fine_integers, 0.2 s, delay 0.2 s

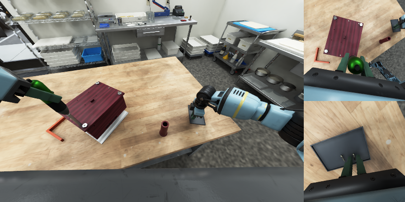R 517 -275 778, 0 0 -100, -97 24 0, 13. L 375 287 1134, 38 -22 -90, -50 -87 0, 32. Base. Camera 171 -1 1348, 64 -1 -77, -1 -100 0
51676,-27460,77798,19350,-24742,33,1293,37491,28702,113420,28525,-7652,6636,3238,0,0,0

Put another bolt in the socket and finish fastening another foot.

51603,-27482,77500,19346,-24737,35,1293,37525,28695,113066,28547,-7687,6566,1,-2,6,0
